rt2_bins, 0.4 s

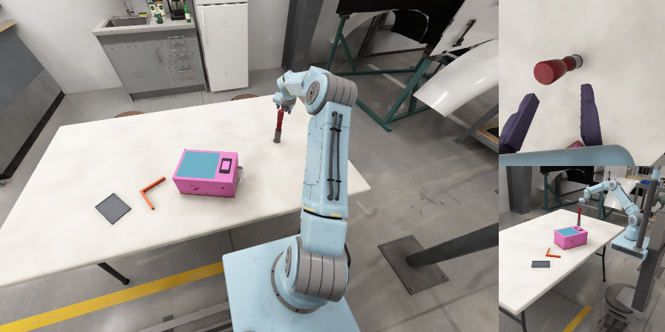R 737 -226 1016, 30 -28 -91, -77 -64 -6, 54. Base. Camera 14 166 1565, 61 -16 -78, -25 -97 0

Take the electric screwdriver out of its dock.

0 142 139 126 117 132 143 85 128 128 128
